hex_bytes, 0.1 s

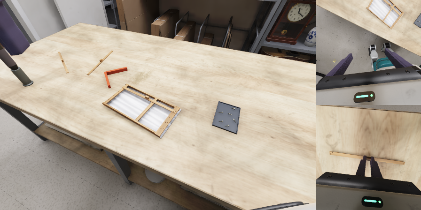R 668 459 249, 0 100 0, -47 0 -88, 17. L -224 65 142, 0 100 0, 99 0 17, 128. Base. Camera 480, 0 74 67, 100 0 0

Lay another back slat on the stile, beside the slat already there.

8007FE768800800800FFF800800800800800800000800800800
